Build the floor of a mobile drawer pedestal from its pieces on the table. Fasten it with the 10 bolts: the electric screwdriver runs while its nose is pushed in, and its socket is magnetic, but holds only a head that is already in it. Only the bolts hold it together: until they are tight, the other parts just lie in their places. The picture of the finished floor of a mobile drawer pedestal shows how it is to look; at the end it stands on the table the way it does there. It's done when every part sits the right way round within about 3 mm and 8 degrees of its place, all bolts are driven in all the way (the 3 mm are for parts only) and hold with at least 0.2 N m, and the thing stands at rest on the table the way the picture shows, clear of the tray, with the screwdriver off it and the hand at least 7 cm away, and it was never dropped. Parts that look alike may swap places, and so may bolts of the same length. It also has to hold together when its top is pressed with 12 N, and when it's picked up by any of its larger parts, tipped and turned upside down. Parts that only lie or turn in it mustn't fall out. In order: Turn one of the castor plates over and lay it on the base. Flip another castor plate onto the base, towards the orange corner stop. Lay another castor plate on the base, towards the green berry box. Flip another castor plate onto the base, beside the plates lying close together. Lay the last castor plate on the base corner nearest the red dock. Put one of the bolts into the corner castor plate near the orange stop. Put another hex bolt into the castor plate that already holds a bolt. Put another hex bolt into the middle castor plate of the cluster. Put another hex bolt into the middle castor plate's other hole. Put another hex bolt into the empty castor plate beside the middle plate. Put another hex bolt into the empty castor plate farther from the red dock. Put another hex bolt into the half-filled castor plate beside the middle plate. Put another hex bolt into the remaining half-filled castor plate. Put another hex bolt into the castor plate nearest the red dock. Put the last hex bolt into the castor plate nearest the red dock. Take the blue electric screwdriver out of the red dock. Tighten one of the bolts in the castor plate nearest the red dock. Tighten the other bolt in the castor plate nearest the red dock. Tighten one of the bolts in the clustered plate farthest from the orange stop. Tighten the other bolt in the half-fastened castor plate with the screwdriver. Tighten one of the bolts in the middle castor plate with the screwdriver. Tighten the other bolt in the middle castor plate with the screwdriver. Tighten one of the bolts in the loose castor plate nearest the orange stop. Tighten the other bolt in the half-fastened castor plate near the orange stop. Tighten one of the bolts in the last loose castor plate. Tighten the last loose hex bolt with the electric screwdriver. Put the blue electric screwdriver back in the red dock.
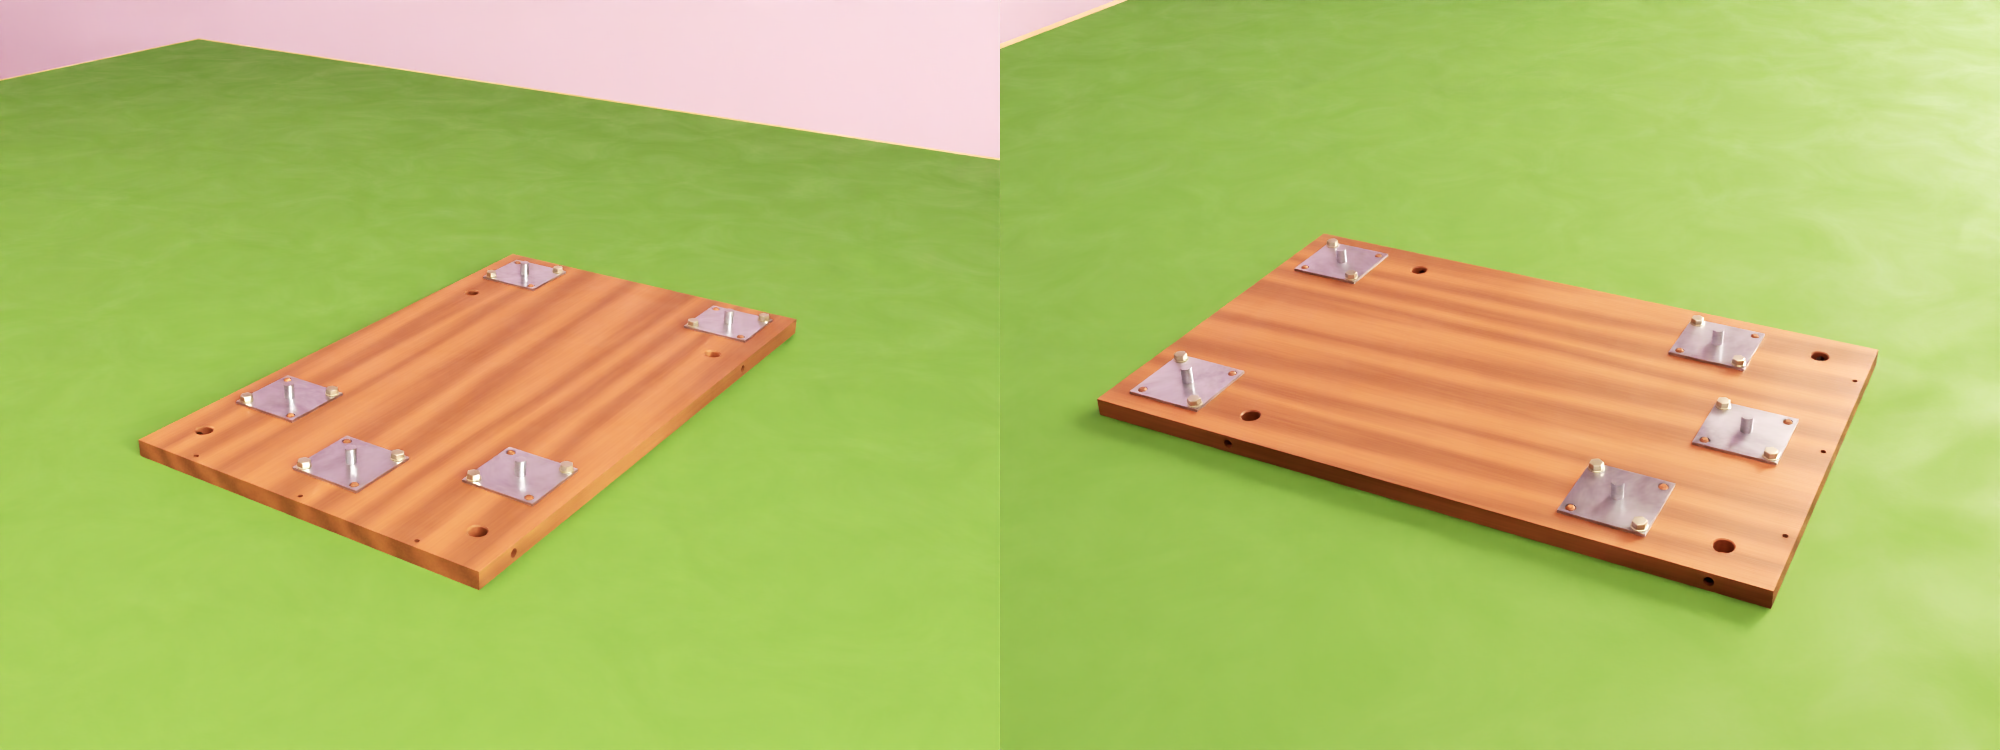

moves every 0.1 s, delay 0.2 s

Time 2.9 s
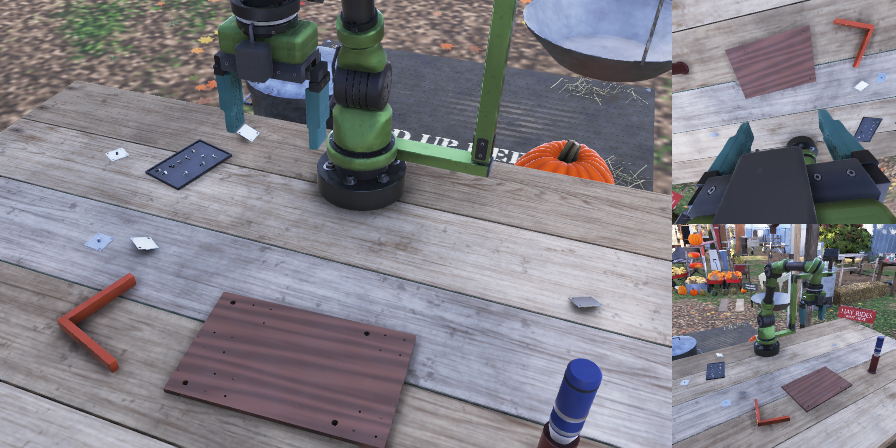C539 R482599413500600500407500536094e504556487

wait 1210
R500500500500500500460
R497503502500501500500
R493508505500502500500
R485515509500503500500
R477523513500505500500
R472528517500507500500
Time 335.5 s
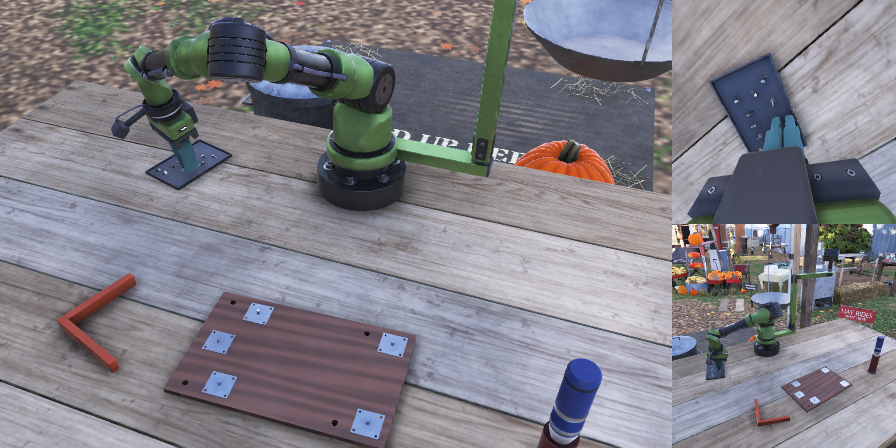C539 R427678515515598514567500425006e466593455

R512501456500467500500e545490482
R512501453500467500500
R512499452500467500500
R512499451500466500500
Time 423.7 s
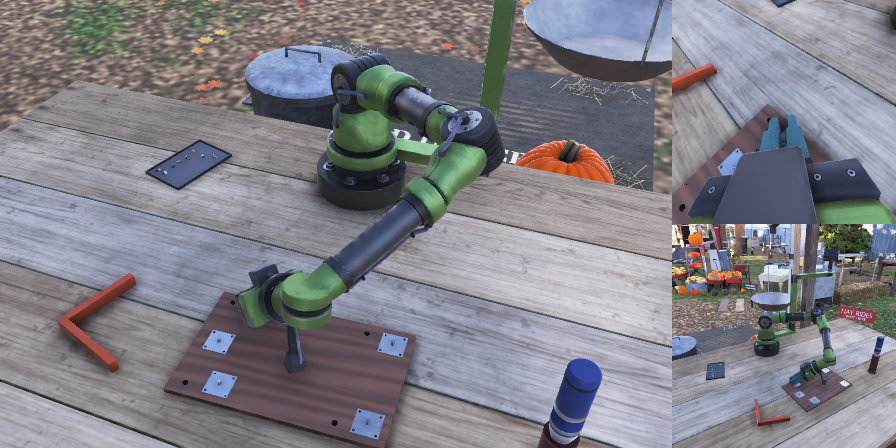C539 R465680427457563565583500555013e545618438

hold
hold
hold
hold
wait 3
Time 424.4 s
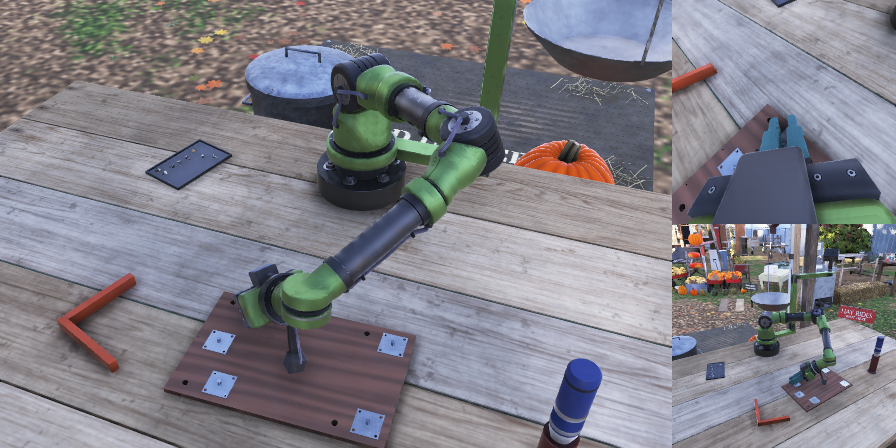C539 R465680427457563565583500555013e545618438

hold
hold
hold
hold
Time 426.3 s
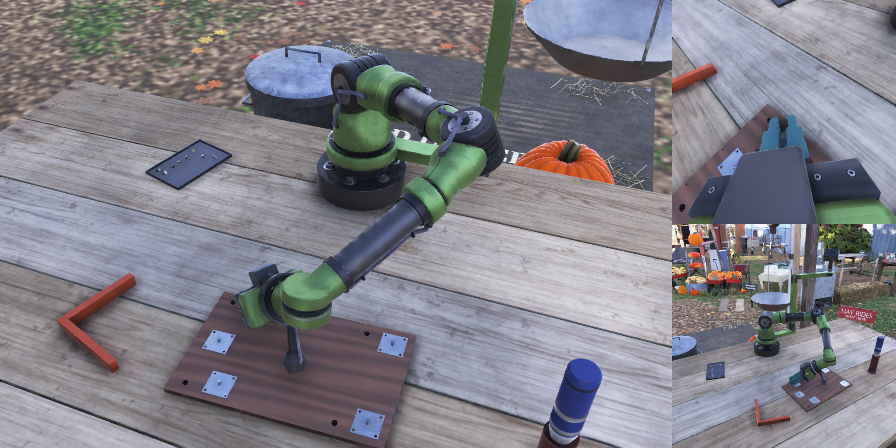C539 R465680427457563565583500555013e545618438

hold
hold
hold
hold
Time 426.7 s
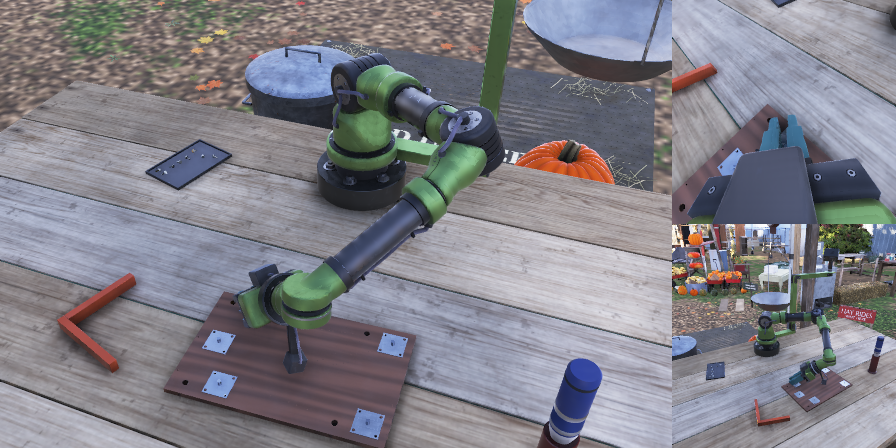C539 R465680427457563565583500555013e545618438

hold
hold
hold
hold
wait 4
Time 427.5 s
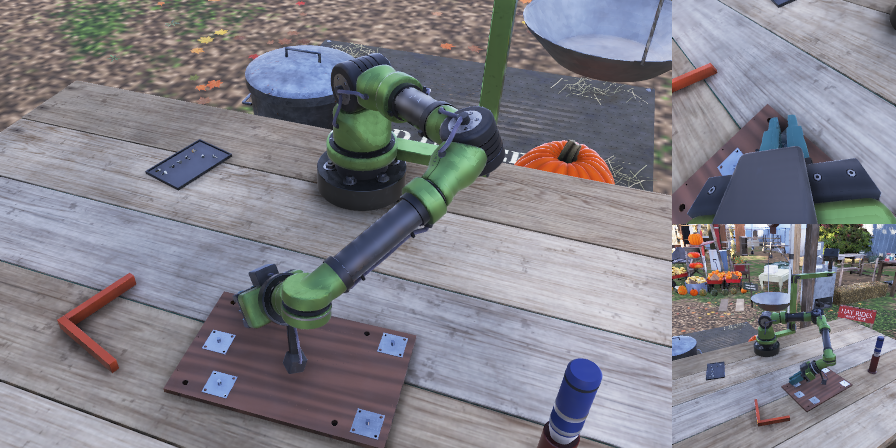C539 R465680427457563565583500555013e545618438

hold
hold
hold
hold
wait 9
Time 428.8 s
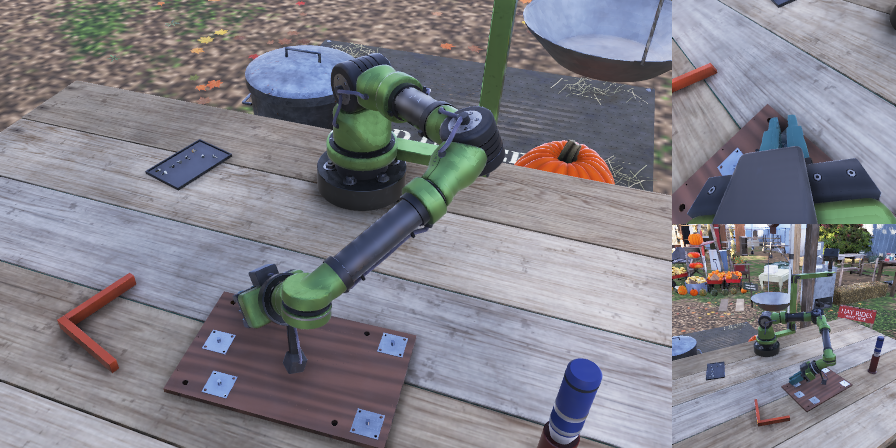C539 R465680427457563565583500555013e545618438

hold
hold
hold
hold
hold
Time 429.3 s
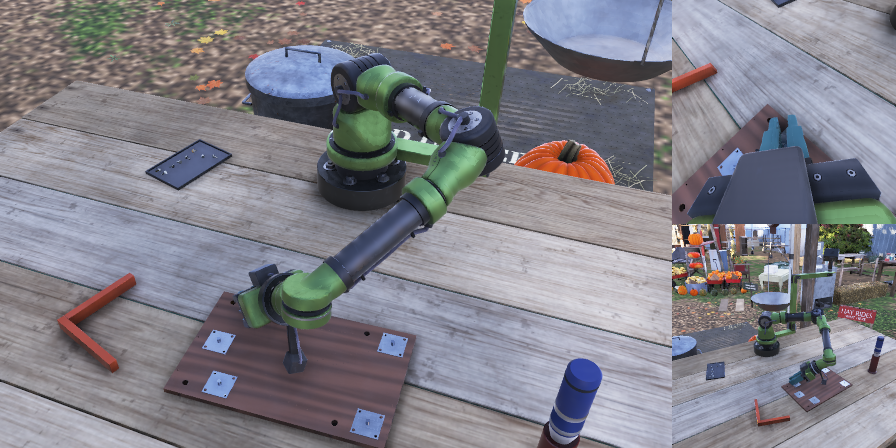C539 R465680427457563565583500555013e545618438

hold
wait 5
R500498501
R500493501
R498488505498497498500
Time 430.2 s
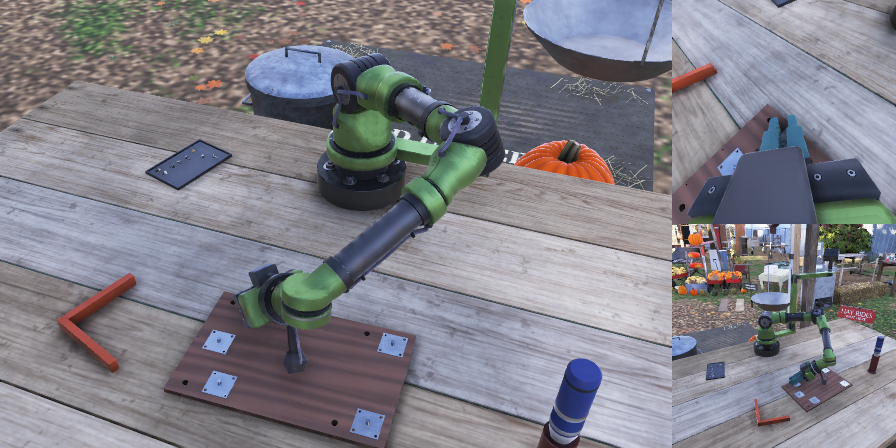C539 R465680427457563565583500555013e545618438

R494486515494490495500
R490487525490482492500
R486492533488477489500
R485497537488474487500e494433533
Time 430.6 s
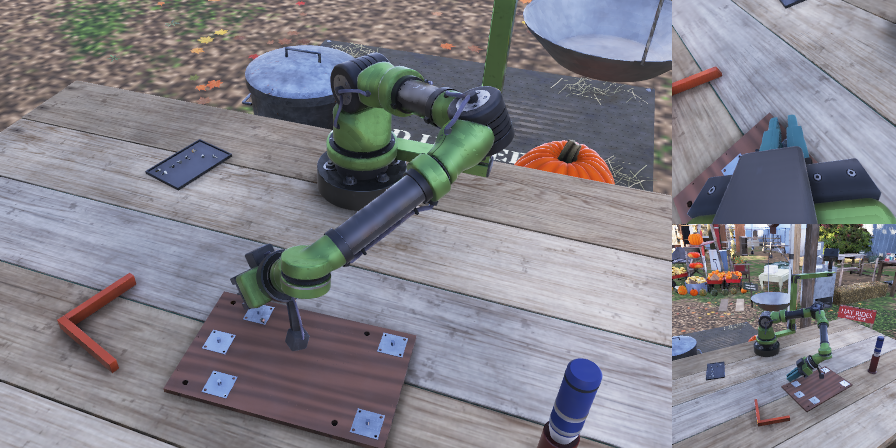C539 R463675431455569556578500563013e548612441

R484500538489472485500
R485502538490471483500
R484503539492471482500
R485503538494472483500
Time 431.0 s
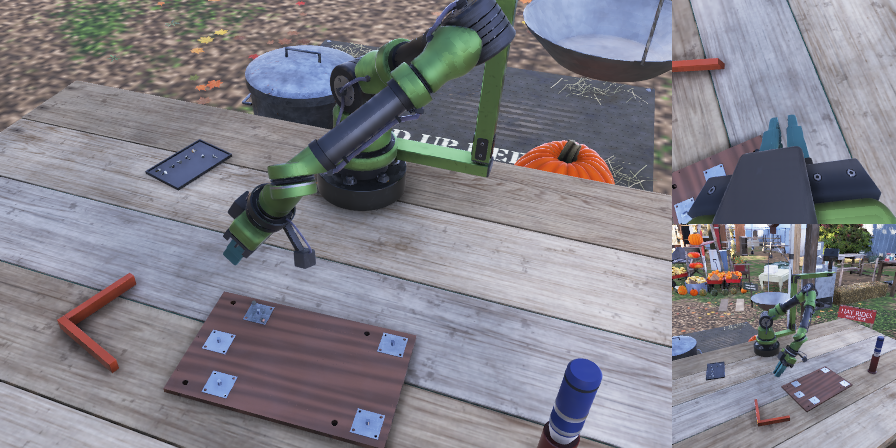C539 R457674447455586525548499588013e546585454

R485502534496473485500
R485501532498474486500e443476542
R485500533500474487500e458488531
R486500535501473488500e467495521
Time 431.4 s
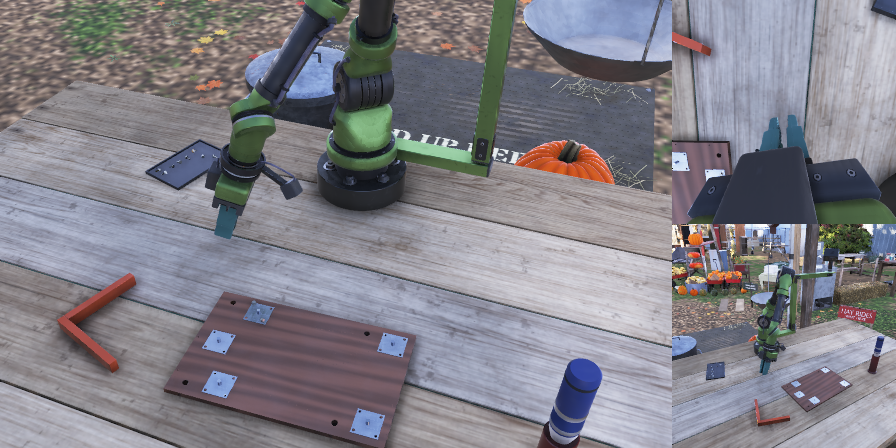C539 R451675462472596502509500600013e516560474

R486500538502471489500
R486499543503469490500
R485498545504467492500
R484499545504466494500
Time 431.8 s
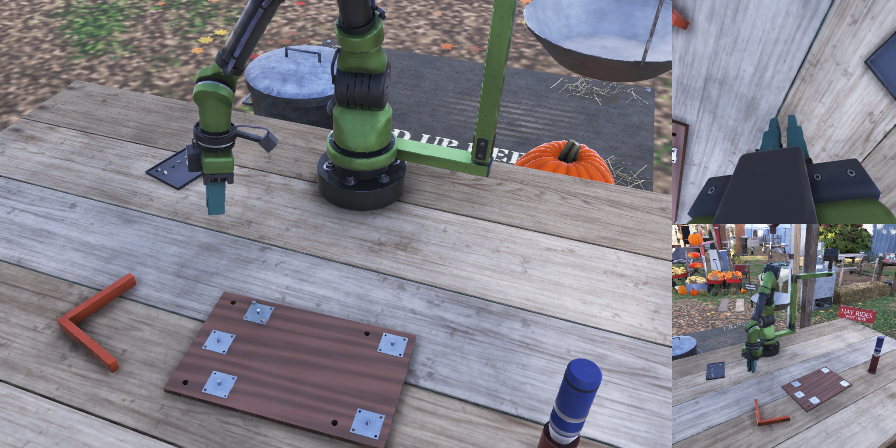C539 R445675478490599496469500595013e500557485

R483501545504466496500
R483503546503466498500
R485503546502465499500
R487503546501465500500
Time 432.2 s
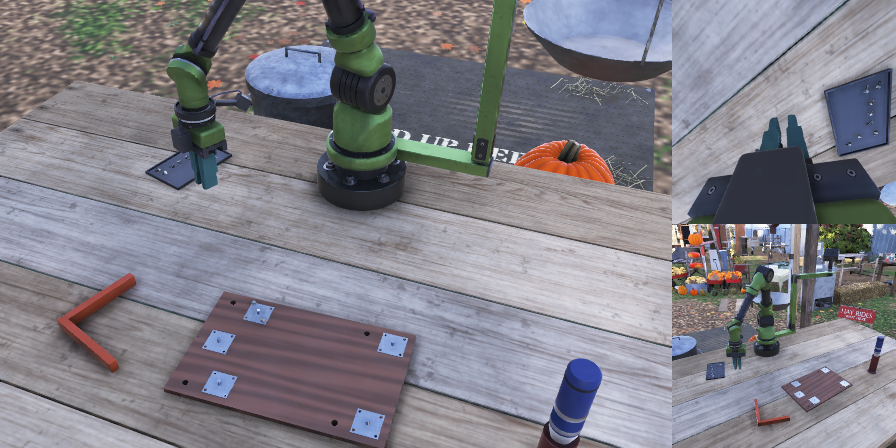C539 R438675497499600499428500569013e490558489

R488502546500466500500
R489501545500467500500
R491503539501472501500
R493509529501479501500e483507509
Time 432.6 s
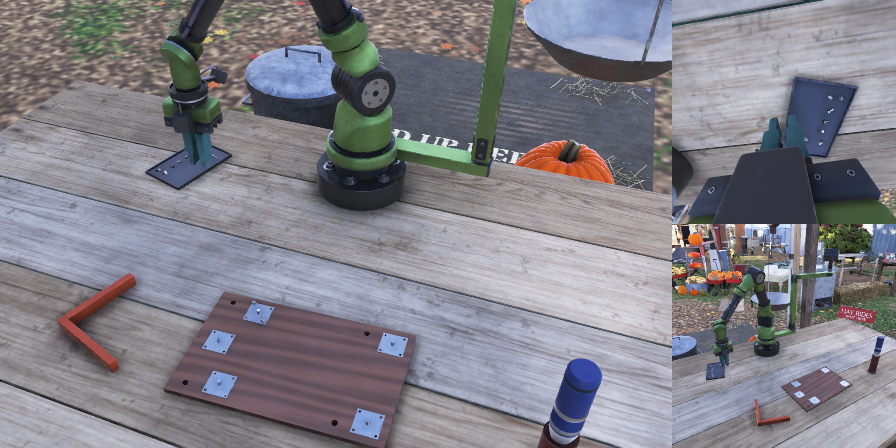C539 R433676516500600499403500526013e481560496

R495512518500487500500
R498511508e487507498
R499508502
hold
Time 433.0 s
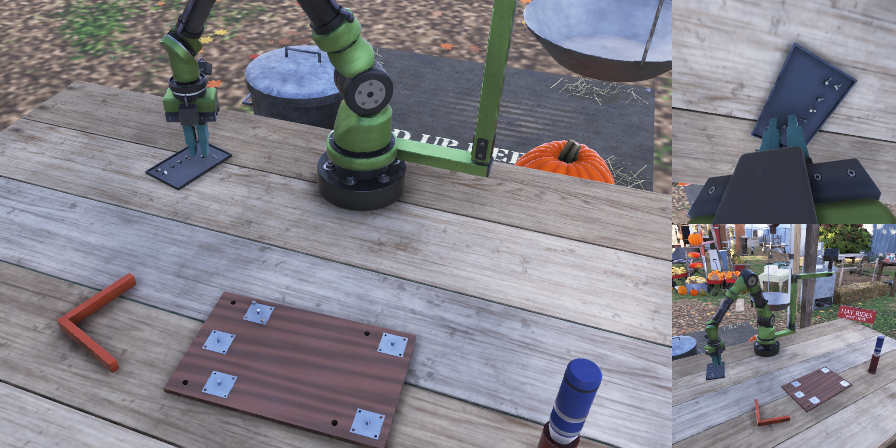C539 R430680527500600499400500499013e473563501

hold
hold
hold
hold
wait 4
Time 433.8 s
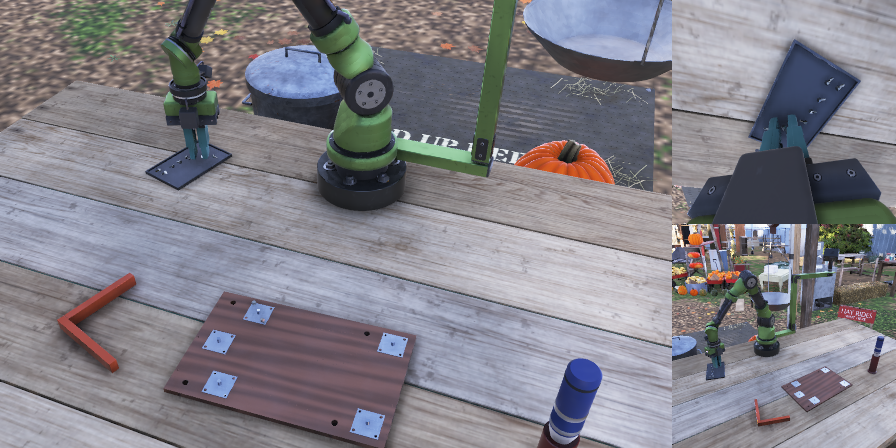C539 R430681527500600500400500499013e471564500

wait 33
R501503499500499500500
R502506499500498500500
R502507500500498500500
R501505501
R500504500
R500504499
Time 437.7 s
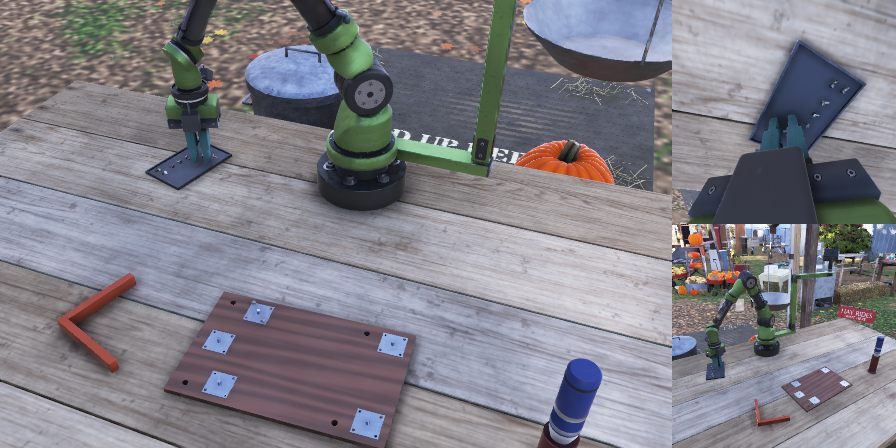C539 R430683527500600500400500497013e470564500

hold
hold
R500502500500500500495
hold
hold
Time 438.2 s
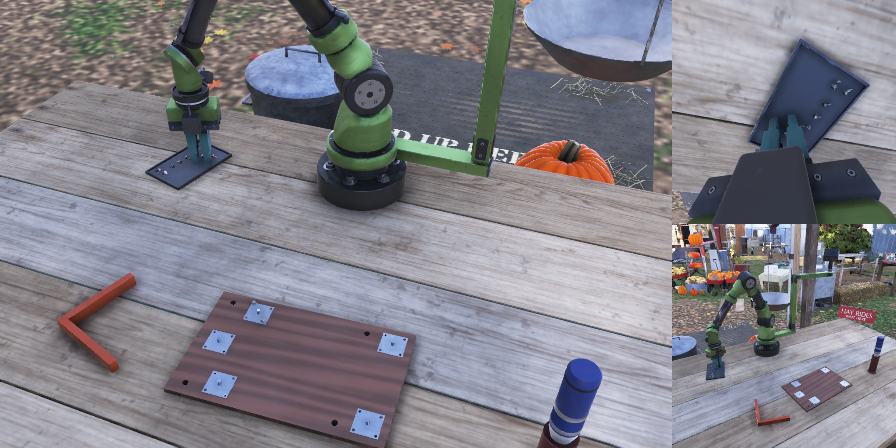C539 R430684527500600500400500497013e470565500

hold
R500500500
hold
hold
hold
R500500500500500500505
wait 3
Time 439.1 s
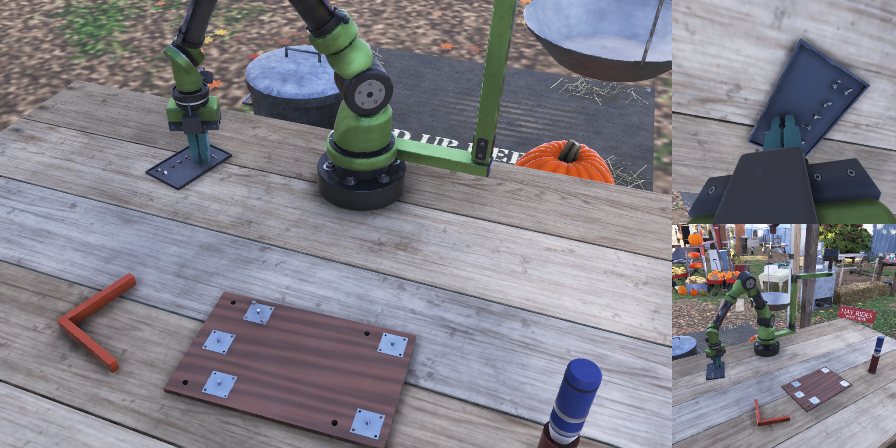C539 R430684527500600500400500497007e470565500

R500500500500500500497
hold
hold
hold
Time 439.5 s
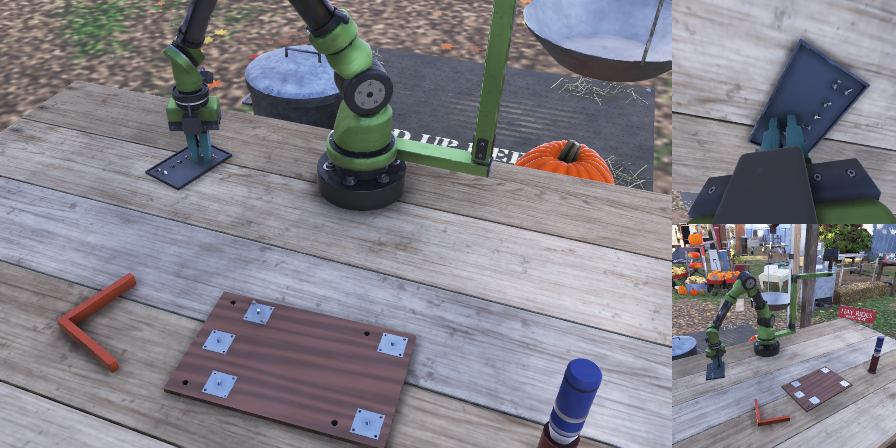C539 R430684527500600500400500497012e470565500

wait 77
R500499500500500500503
R499494501500500500503
R499488500500501500503
R499482492500505500500
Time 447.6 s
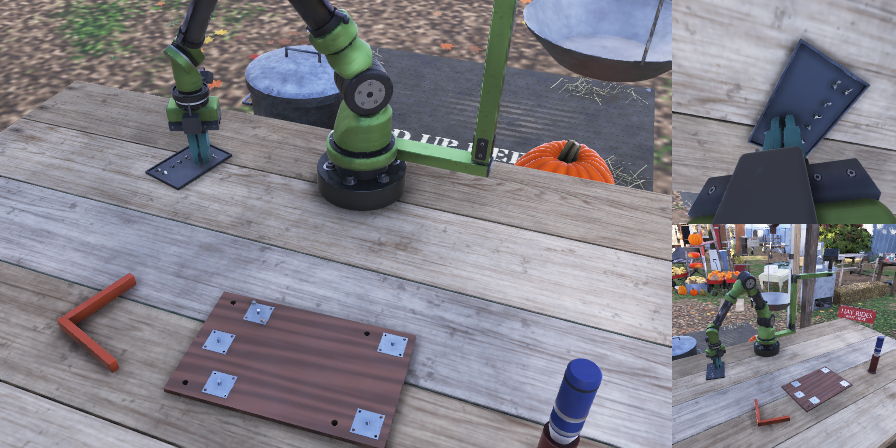C539 R431684527500600500400500497007e470565500

R501479482500510500497
R504485468500517500500
R507495457500523500500
R509501452500526500500
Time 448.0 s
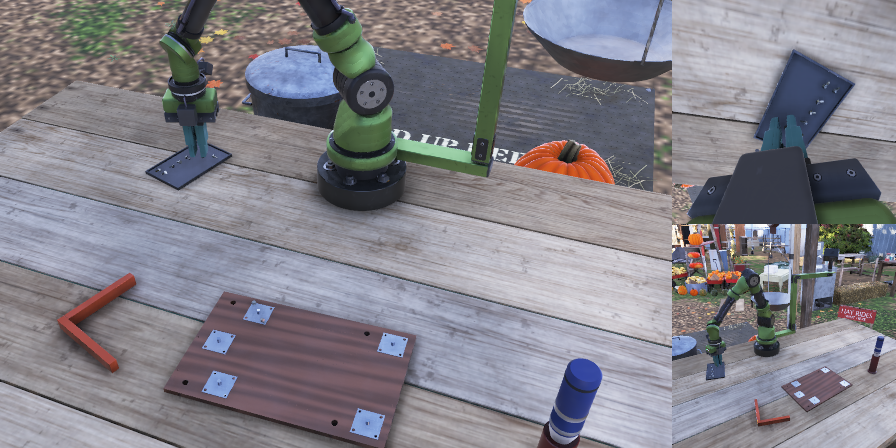C539 R430677524500600500400500505010e476562498

R511501452500527500500
R510500452500527500500
R509500451499527500500
R508501451499527500500
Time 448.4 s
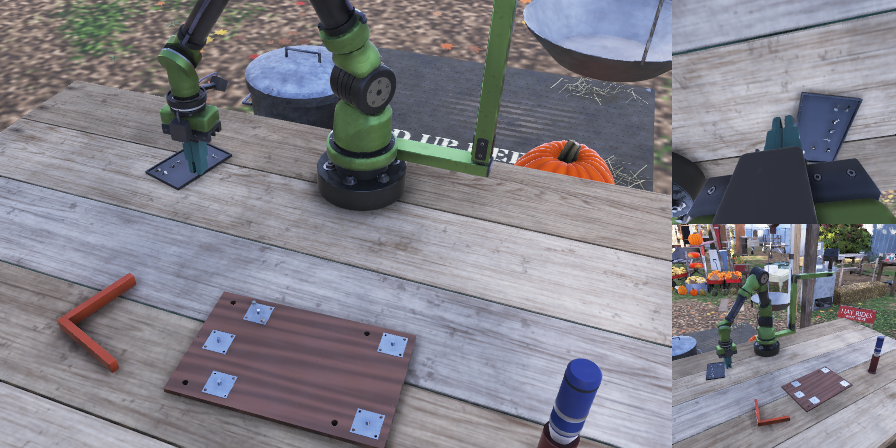C539 R434676504499600500408499539005e483560490

R509501453500527500500e513504475
R509500454500526500500
R509498453499527500500
R509499453499527500500
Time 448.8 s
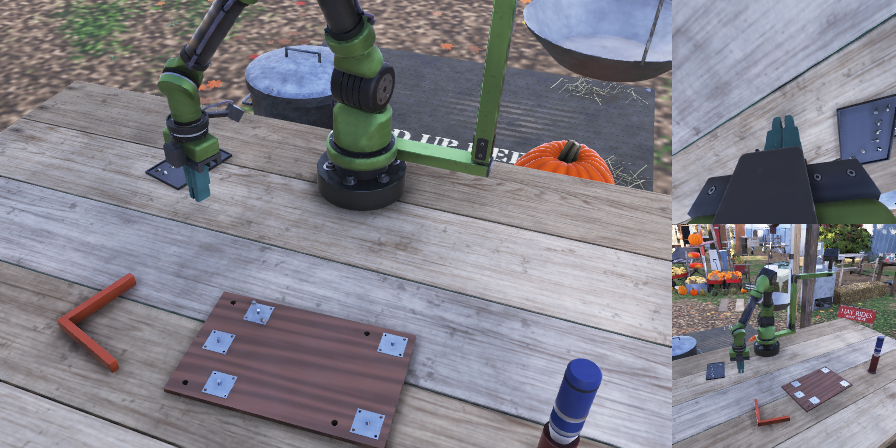C539 R438676484499600500430499572005e490560481

R509501453499527500500
R510501452500526499500
R510499451500526499500e519513472
R510498452499527500500
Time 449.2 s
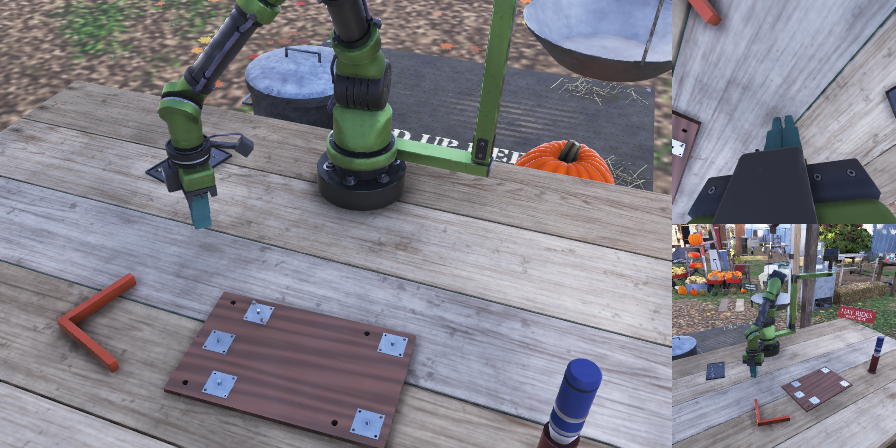C539 R442676464499600500463500593005e496563471

R510499453499527500500
R509500455500526500500
R509500457500524500500
R508506467499518500500
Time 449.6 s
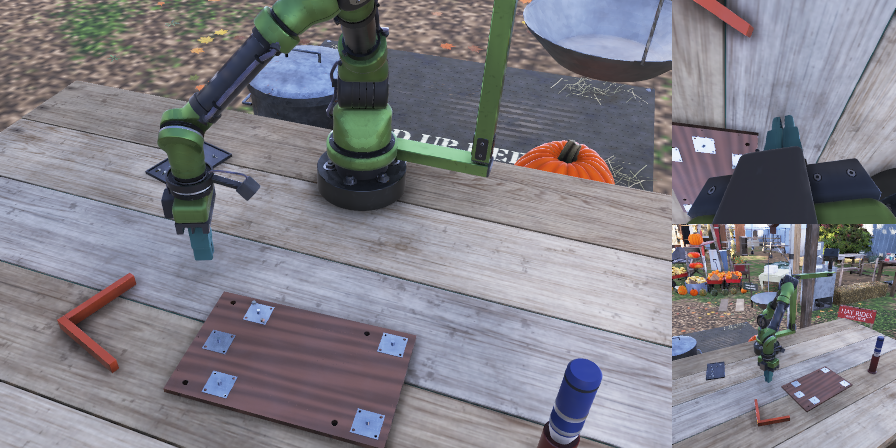C539 R446676443500600500501500600005e504569460

R506512479499512500500
R504513490500506500500
R502510496
R501506500
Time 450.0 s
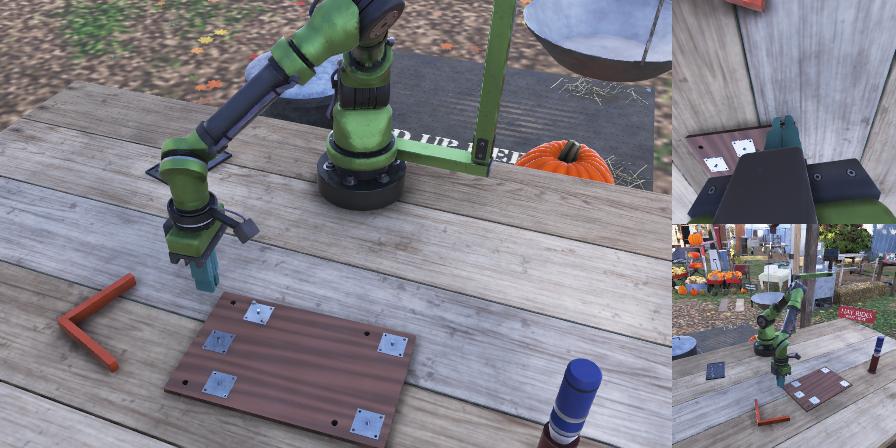C539 R449678429500600500528500596005e509576451

hold
hold
hold
hold
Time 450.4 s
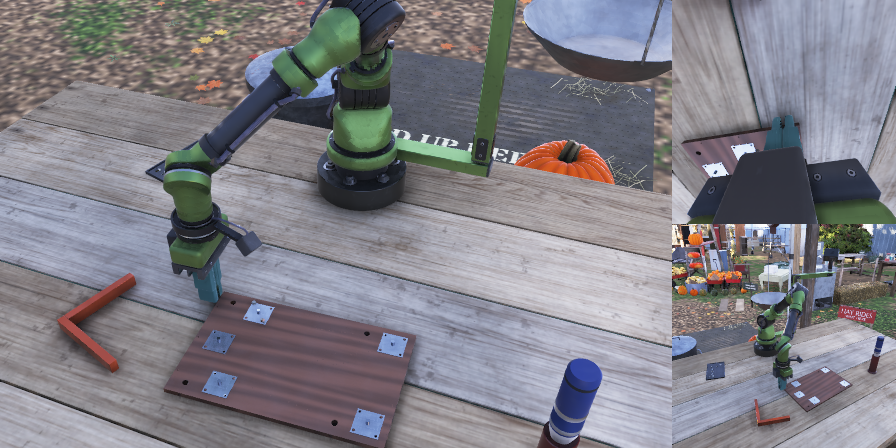C539 R450681428500600500530500595005e509578450

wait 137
R500500500500500500512
hold
hold
hold
hold
hold
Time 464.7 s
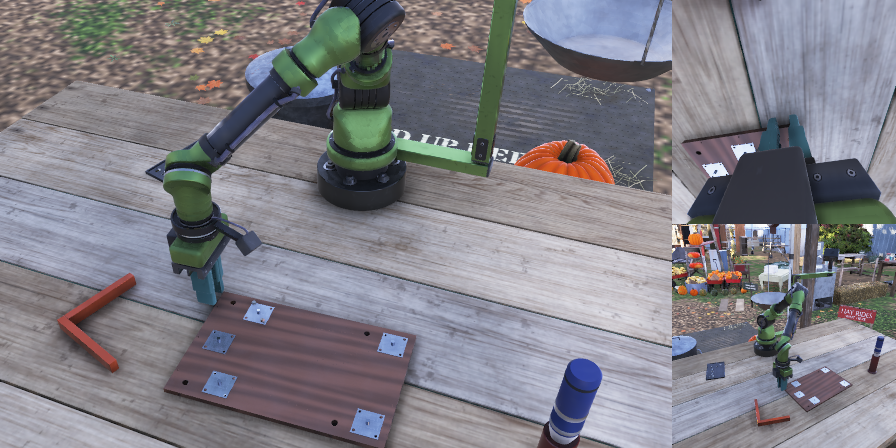C539 R450681428500600500530500595017e509578450

R500499500
R501494501
R501489505500500500504
R499488519499500498500e499489511
R496490533499500496500
R493495544498499495500
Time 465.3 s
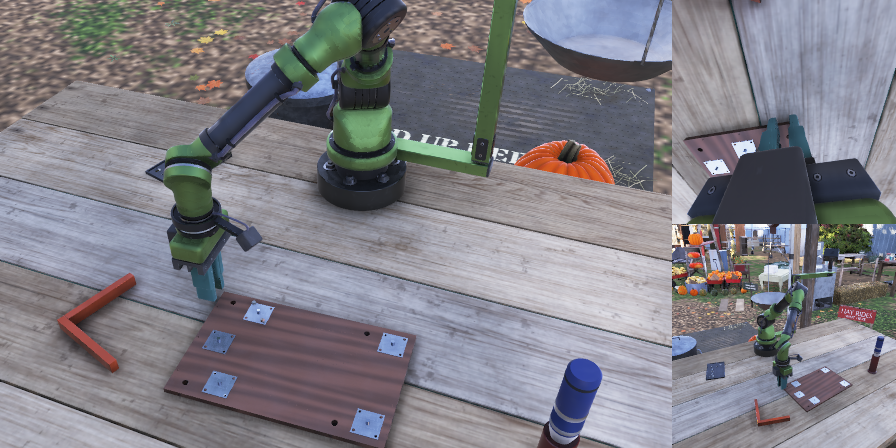C539 R450678429500600500530500595017e510576451

R492499550498499495500
R492501553499499495500
R493500554499499494500
R495499552499498494500
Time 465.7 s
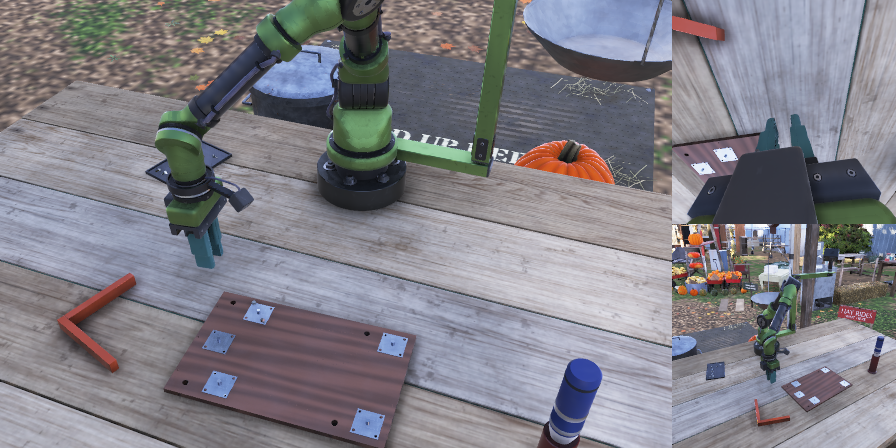C539 R447676446506600497529501596021e504570459

R496499551499498495500
R497501550499499495500
R496501550499499494500
R495501550499499494500e474504510
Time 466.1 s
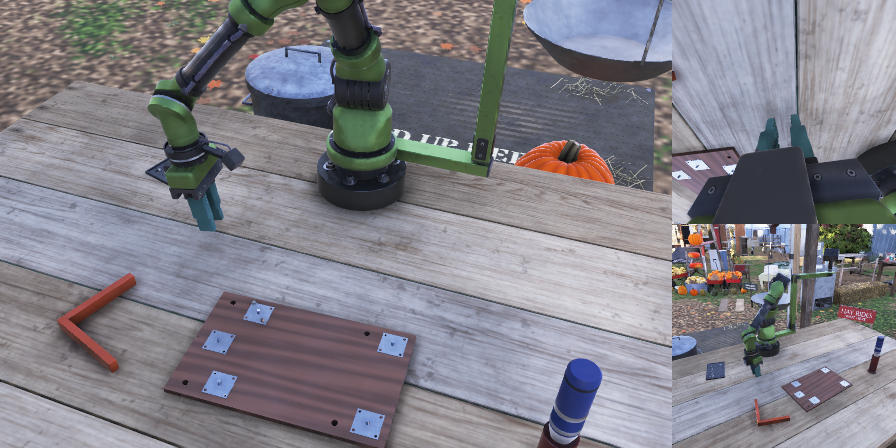C539 R445676469514599496527500596021e494566467

R494501551499499495500
R495499551499499495500
R495497551499499495500
R494498553499499494500
